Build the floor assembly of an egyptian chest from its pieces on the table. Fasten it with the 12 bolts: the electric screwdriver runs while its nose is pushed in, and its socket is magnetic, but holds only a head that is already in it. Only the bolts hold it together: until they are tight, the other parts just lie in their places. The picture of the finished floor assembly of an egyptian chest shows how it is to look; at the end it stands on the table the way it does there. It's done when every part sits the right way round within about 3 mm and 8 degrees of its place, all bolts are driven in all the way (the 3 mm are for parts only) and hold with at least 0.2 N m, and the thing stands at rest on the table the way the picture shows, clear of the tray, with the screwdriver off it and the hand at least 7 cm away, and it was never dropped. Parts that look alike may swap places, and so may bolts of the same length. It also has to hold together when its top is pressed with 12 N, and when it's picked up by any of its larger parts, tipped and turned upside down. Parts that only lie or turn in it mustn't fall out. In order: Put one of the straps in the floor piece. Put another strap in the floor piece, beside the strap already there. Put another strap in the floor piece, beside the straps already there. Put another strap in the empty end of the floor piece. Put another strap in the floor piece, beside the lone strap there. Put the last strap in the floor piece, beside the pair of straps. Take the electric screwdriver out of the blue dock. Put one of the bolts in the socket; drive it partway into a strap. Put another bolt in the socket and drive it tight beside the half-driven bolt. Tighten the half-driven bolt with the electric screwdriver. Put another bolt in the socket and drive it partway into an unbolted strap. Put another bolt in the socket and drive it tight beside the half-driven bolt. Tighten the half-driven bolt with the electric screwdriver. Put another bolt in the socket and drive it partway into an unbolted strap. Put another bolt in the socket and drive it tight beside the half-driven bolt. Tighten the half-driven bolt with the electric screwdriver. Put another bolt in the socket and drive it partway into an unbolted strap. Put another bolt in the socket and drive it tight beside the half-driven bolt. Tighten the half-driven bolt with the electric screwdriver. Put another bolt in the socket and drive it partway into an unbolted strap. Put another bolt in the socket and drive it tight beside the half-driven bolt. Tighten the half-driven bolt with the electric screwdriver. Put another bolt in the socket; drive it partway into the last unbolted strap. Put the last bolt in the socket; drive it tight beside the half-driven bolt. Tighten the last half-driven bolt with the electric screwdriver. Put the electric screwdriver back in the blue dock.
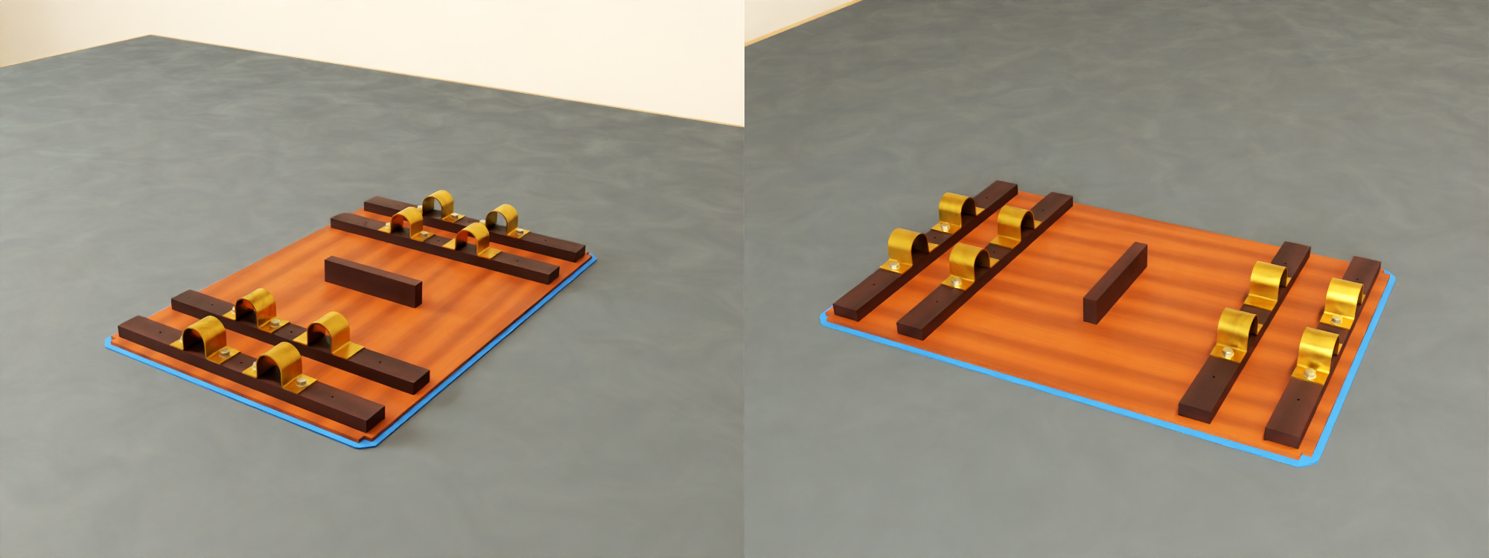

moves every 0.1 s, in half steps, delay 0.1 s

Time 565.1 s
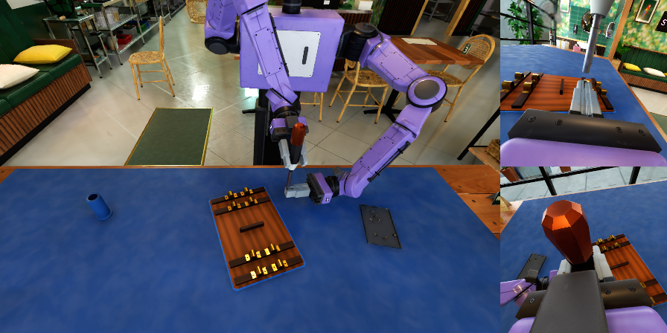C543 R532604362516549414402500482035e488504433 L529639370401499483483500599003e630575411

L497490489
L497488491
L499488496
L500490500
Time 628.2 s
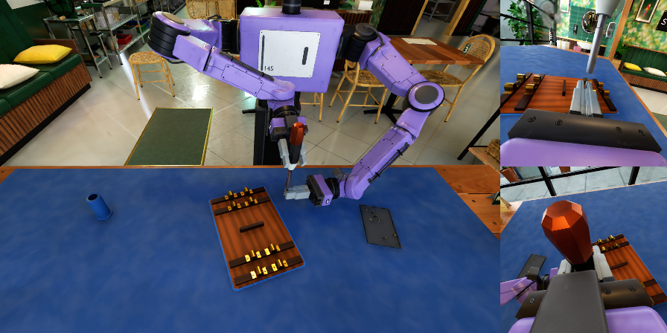C543 R531603362515548414402500482035e448540416 L529638368401499483483500599003e633580415

L500486500
L500488503
L500490503
L500490500
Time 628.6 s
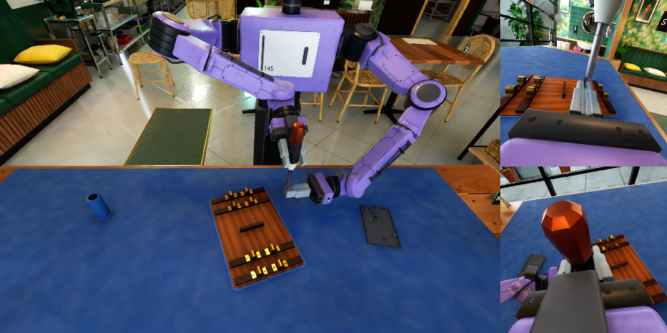C543 R531603362515548414402500482035e448540416 L529636368401499483483500599003e634579415

L500490500
L500490500
L501492501501500501509
L501494501
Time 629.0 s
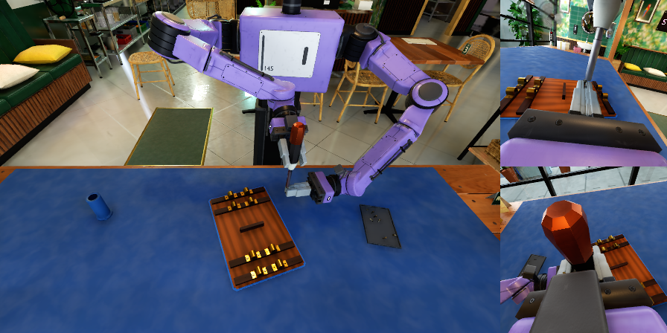C543 R531603362515548414402499482035e448540416 L529635368401499483483500599003e635578415

L503494503
L504496501
hold
hold
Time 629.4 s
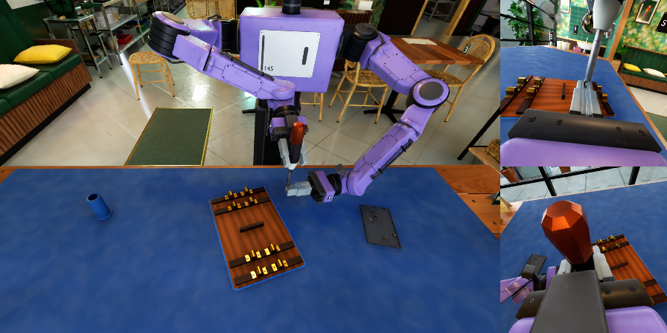C543 R531603362515548414402500482035e448540416 L529635368401499483483500599003e635578415

hold
L501500501
L501504501
L499506504
L496506507
